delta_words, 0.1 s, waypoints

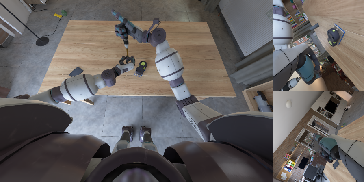R -128 344 455, -85 -6 -52, -53 2 85, 0, tips 86 116 98, 31 48 81, 7 45 74. L -65 560 504, -2 9 100, -100 -10 -1, 0, tips 24 -50 133, 28 -65 135, 9 -55 83. Base. Camera 1504, 0 93 36, 100 0 0

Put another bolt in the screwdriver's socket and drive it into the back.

R right 1 tipaway 1 tipright 1t498502501i501502497m500503495 L up 2 tipaway 0t501497498i500501499m500500500 B501500500
